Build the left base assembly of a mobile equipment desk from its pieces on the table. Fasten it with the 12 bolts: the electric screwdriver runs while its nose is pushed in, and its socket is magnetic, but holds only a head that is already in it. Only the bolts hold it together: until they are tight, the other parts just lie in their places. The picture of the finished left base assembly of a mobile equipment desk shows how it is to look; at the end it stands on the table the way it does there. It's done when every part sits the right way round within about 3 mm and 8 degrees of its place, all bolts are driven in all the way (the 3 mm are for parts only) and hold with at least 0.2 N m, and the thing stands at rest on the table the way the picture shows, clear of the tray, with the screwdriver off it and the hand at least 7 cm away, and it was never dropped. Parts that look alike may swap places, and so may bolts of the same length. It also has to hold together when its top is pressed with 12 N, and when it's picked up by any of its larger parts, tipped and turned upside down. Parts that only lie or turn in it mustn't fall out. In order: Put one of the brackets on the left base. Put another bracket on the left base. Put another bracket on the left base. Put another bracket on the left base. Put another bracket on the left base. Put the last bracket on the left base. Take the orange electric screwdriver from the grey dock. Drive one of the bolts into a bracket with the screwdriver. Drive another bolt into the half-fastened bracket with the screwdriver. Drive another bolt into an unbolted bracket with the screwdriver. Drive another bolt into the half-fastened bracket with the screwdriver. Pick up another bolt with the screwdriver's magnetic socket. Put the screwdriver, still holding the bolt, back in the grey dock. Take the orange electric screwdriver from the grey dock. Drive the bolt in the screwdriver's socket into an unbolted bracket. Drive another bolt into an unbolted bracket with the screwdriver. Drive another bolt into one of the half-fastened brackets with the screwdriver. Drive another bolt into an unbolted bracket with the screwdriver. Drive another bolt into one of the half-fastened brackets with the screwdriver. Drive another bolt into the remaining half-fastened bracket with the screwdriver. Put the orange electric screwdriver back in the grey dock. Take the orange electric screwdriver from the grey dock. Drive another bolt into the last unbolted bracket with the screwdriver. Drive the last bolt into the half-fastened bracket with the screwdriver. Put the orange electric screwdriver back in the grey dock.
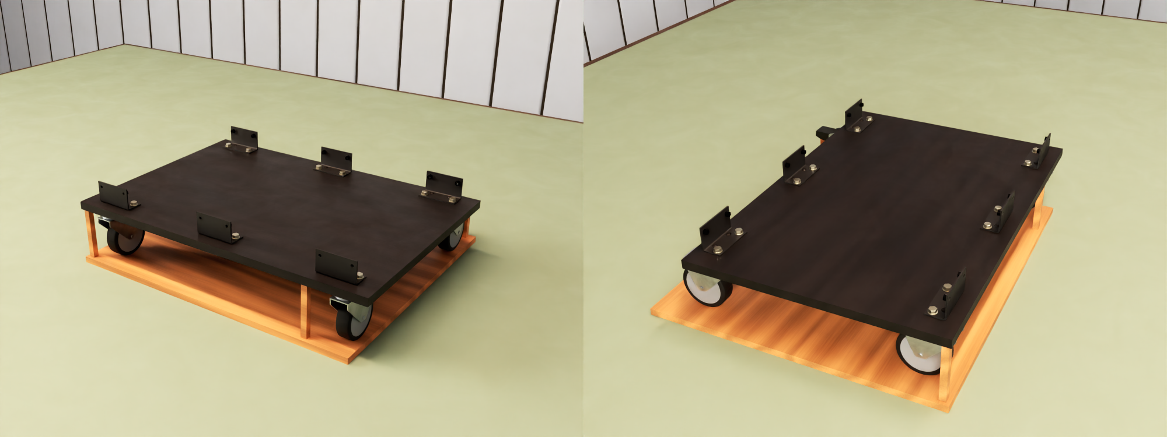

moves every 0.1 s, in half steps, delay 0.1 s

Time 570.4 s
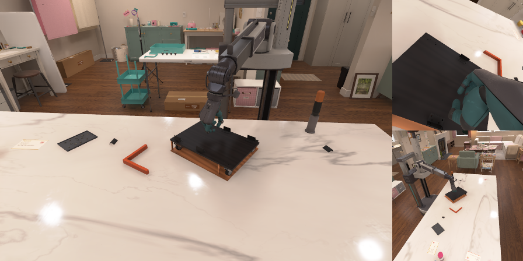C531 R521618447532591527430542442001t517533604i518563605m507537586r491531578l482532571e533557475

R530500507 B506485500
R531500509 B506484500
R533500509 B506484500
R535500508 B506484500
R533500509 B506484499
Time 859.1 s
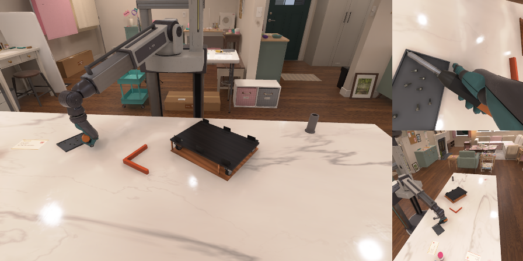C531 R373641447455585471579553531000t565596579i521540585m505532579r489531575l472538572e386576471

R501490496
R506486488
R511482483
R512480479
R511480477
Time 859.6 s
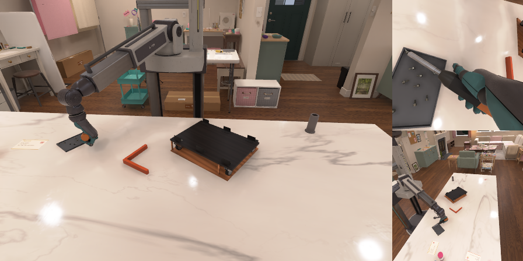C531 R374637444456584469579553530000t565596579i521540585m505532579r489531575l472538572e387573468

R511482477
R511486483
R506492490
R501496496
hold
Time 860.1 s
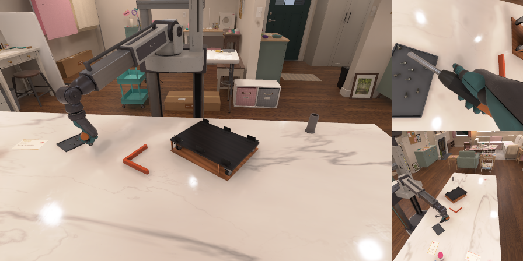C531 R377634440456584469579553530000t565596579i521540585m505532579r489531575l472538572e389571465

hold
hold
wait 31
R495498497502504498500
R488498494502508498500
R476498495503516493500
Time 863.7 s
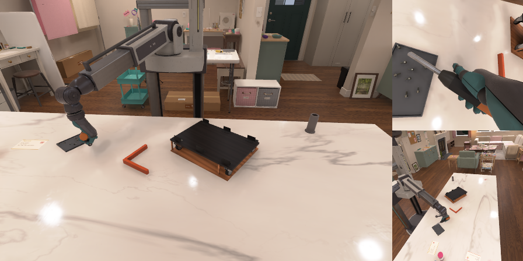C531 R376634440456585471581552529000t565596579i521540585m505532579r489531575l472538572e388571465

R464498496504526489500
R452500497505532485500
R446504498505534485500
R452506497505528487500
R465506498504520491500
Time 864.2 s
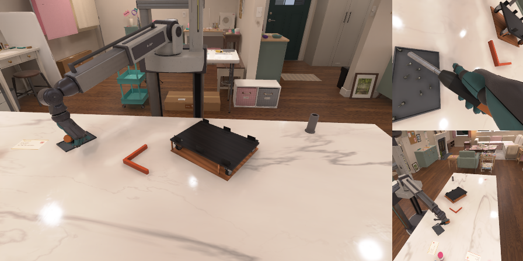C531 R364635439460590484591541508000t565596579i521540585m505532579r489531575l472538572e374572462

R481504498503512495500
R494502499
hold
R500498500500500500500
hold
hold
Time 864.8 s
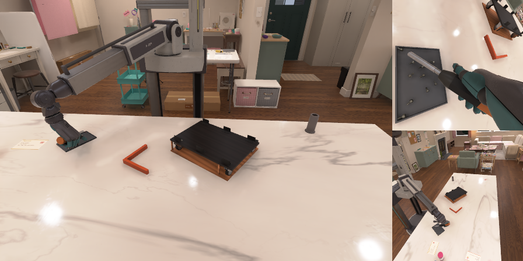C531 R360636439462592489592538501000t565596579i521540585m505532579r489531575l472538572e367573461

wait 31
R501502504
R502510510
R501516514
R500516516
R498514519
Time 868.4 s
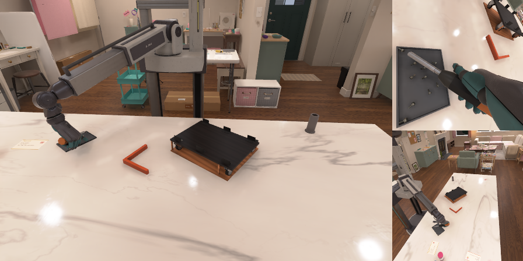C531 R361639441462592489592538501000t565596579i521540585m505532579r489531575l472538572e367575463

R500508516
R505502511500496500500
R514500509500488500500
R526498506500478500500
R538498506500470498500
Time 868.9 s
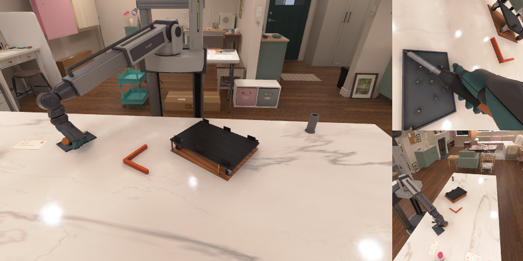C531 R362641445463592487592538506000t565596579i521540585m505532579r489531575l472538572e369577466

R545500508500464498500
R546500512500462500500
R540498511500466500500
R529498510500476498500
R515500505500488498500
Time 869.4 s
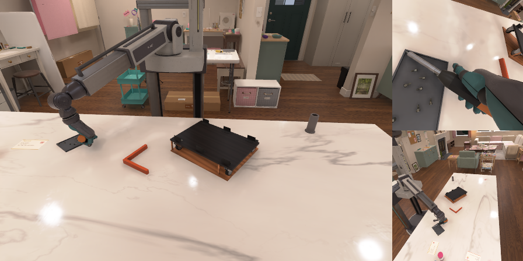C531 R374641447469592476585538536000t565596579i521540585m505532579r489531575l472538572e380577467

R506500501
R502502500
R500502502
R500504502
R500504502
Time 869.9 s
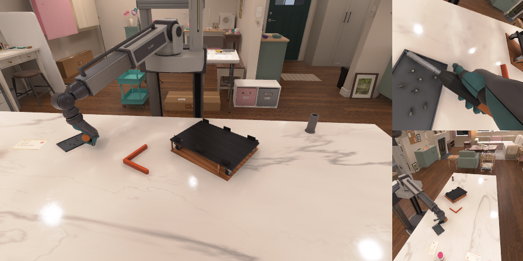C531 R375641448470592475584538539000t566596579i521540585m505532579r489531575l472538572e381577467

R499504504498500498500
R497506507
hold
R497504505
hold
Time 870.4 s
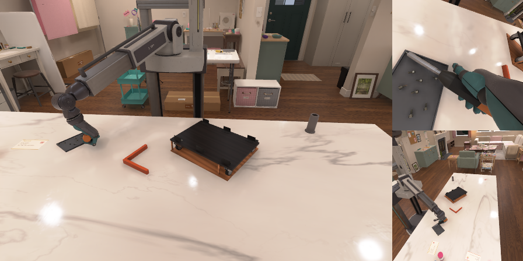C531 R375642449470592476583538540000t566595579i521540585m505532579r489531575l472538572e381578467

R497504505
hold
R496502501
R498500498
R500500500
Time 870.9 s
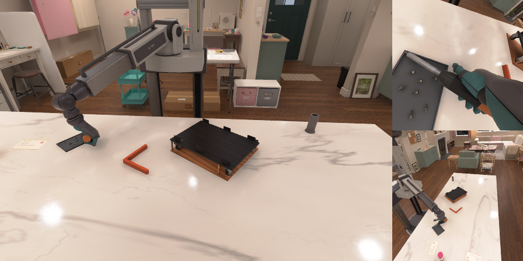C531 R375642449470592476584538540000t566596579i521540585m505532579r489531575l472538572e381578467

R500498498
R499496496
R499492496
R503488493
R501484487
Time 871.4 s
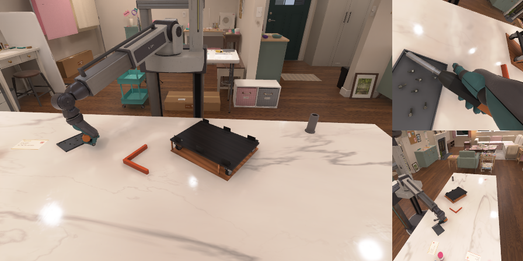C531 R375641448470592475584538539000t566596579i521540585m505532579r489531575l472538572e381577467

R499482480
R496482474
R496484474
R497486478
R498488484
